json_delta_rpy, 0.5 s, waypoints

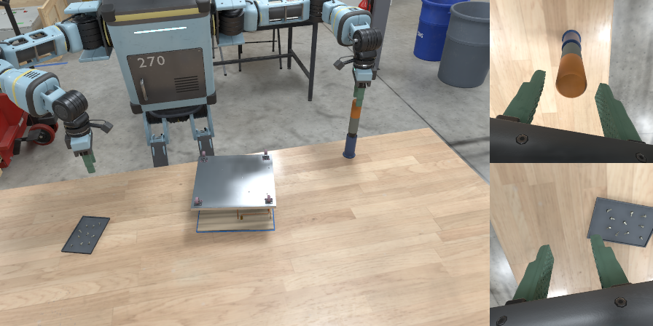R 422 -269 192, 0 0 -100, 100 9 0, 42. L 334 638 248, 0 0 -100, -96 29 0, 56. Base. Camera 1445 56 927, -77 12 -62, 18 98 -4

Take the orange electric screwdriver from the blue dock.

{"left": {"position": {"x": -0.4, "y": -1.6, "z": -68.2}, "rotation": {"roll": 0.0, "pitch": 0.1, "yaw": 0.0}}, "base": {"forward": 0.1, "left": 0.1, "turn_left": 0.0}}
